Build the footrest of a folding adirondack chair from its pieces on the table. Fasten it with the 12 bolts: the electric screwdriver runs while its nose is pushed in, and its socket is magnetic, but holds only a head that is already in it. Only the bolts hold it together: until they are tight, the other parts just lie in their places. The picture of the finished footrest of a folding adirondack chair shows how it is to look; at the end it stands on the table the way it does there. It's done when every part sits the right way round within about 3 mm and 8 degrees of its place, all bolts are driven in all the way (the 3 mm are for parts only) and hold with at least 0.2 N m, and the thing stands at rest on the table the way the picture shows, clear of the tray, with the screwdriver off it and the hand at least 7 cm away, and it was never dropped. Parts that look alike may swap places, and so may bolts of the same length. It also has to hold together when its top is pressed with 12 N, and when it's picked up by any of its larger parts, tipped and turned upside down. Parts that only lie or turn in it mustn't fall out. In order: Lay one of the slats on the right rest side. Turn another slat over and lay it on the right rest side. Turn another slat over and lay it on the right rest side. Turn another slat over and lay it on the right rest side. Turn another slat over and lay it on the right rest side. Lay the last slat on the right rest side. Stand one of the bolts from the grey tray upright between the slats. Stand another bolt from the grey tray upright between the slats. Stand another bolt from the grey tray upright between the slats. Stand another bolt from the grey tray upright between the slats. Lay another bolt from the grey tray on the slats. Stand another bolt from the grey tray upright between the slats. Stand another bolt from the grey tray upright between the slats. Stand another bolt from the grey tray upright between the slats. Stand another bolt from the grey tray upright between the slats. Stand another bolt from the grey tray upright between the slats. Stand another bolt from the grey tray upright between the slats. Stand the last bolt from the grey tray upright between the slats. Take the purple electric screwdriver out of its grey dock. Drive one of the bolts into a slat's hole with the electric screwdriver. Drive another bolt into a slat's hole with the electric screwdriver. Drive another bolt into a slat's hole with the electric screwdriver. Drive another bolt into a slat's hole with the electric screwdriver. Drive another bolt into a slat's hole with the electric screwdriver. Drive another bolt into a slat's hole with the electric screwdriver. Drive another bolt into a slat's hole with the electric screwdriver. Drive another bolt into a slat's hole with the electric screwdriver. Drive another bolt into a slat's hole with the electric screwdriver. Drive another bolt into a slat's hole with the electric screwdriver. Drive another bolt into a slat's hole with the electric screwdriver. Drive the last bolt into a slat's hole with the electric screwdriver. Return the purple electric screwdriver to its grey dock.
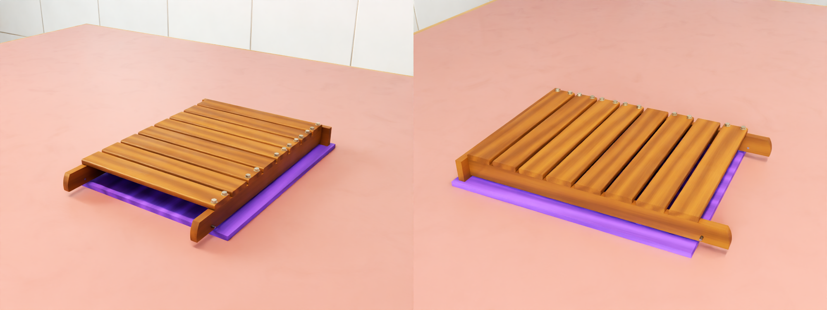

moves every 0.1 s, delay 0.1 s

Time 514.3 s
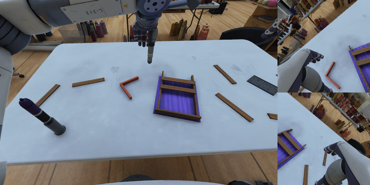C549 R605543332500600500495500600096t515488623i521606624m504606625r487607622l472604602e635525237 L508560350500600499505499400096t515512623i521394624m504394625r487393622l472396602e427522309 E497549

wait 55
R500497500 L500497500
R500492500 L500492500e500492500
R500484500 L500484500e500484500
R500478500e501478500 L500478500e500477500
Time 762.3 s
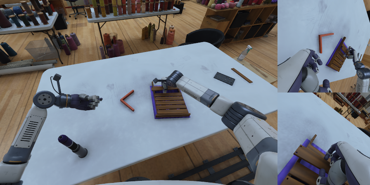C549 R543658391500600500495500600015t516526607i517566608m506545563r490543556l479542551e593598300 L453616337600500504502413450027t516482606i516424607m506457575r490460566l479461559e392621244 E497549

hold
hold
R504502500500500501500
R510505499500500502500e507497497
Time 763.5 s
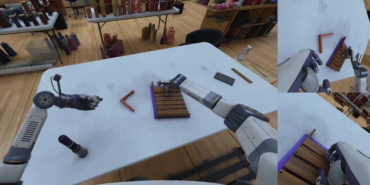C549 R548664391497600500494500600015t517526607i517566608m506545563r490543556l479542551e594598298 L453616337600500504502413450027t516482606i516424607m506457575r490460566l479461559e392621243 E497549

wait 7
Rt500505498i502491496
R501500500t499503498i501493497
Rt499502499i501495498
Rt500501499m500499501
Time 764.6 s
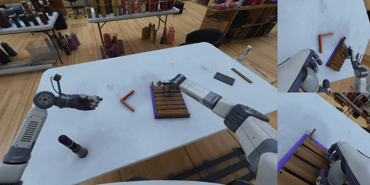C549 R548664391497600500494500600015t516526607i517566608m506545563r490543556l479542551e594598298 L453616337600500504502413450027t516482606i516424607m506457575r490460566l479461559e392621243 E497549

Rt500500499i501497498m500500501
Rt500500499i500499500m500501500
Rt500499500i500502500m500501499
Rt499497500i499504500
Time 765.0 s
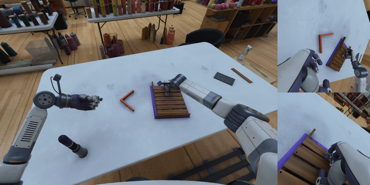C549 R548664391497600500494500600016t517525607i518567608m506546563r490543556l479542551e594598298 L453616337600500504502413450027t516482606i516424607m506457575r490460566l479461559e392621243 E497549

Rt499495500i499506500m500499500r500500501
Rt500497500m500499505r500499502l501498503
Rm500499506r500498506l500498505
Rm500500506r500499504l500499504
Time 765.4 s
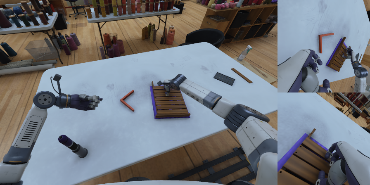C549 R548664391497600500494500600023t516521607i517572608m506545565r490542558l479540552e594598298 L453616337600500504502413450027t516482606i516424607m506457575r490460566l479461559e392621243 E497549

Rm500500506l500499505
Rm500499505r500498503
Rm500499504r500498504l500500503
Rl500500502
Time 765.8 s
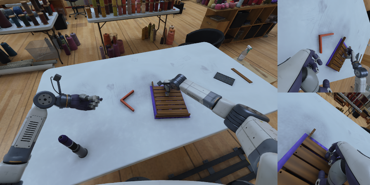C549 R548664391497600500494500600022t517521607i517573608m506544573r490540563l479539558e594598298 L453616337600500504502413450027t516482606i516424607m506457575r490460566l479461559e392621243 E497549

Rr500500502
Rr500501501
Rr500501501
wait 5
R501499502501500500500t499493502i499507502
R504494506503500499500
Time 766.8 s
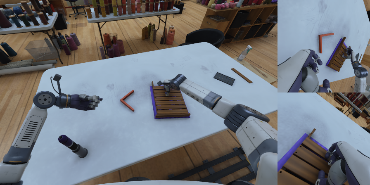C549 R548664391497600500494500600023t517521607i517573608m506544574r490540566l479539559e594598298 L453616337600500504502413450027t516482606i516424607m506457575r490460566l479461559e392621243 E497549

R508490509505500498500t499494502i499506502
R509490509505501498500t499494506i499506507
R507494507504501499500
R504500504i500503504
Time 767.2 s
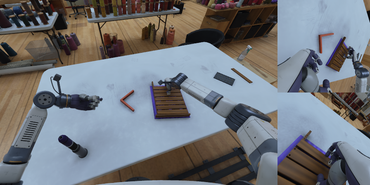C549 R551661394499600506495494600037t515512612i515583614m506544574r490540566l479539559e595598298 L453616337600500504502413450027t516482606i516424607m506457575r490460566l479461559e392621243 E497549

R502503502t500499502
R500504502
R499503503
R499501503
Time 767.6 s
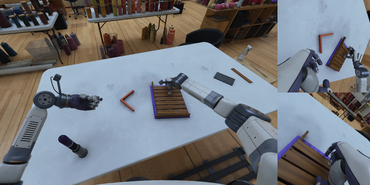C549 R552662395499600507495493600039t515510615i515584616m506544574r490540566l479539559e595598298 L453616337600500504502413450027t516482606i516424607m506457575r490460566l479461559e392621243 E497549

R499501503
R499501503
R500501503
R500500502
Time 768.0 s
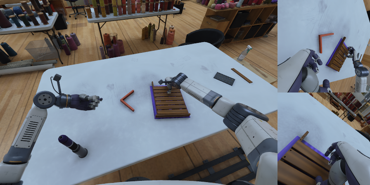C549 R551662397499600507495493600040t515509615i515584616m506544574r490540566l479539559e593598299 L453616337600500504502413450027t516482606i516424607m506457575r490460566l479461559e392621244 E497549

R500500502
hold
hold
hold
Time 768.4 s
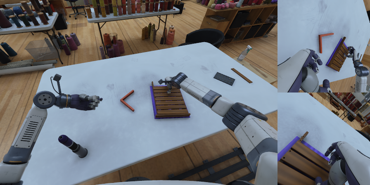C549 R551662397499600507495493600042t515507615i515584616m506544574r490540566l479539559e593598299 L453616337600500504502413450027t516482606i516424607m506457575r490460566l479461559e392621244 E497549

R501499499t500503500
R500496498
R500493498i500496494
R499492499t500505499i500496499
R500494500t501509498i501492500m500500497r500500497l500500498
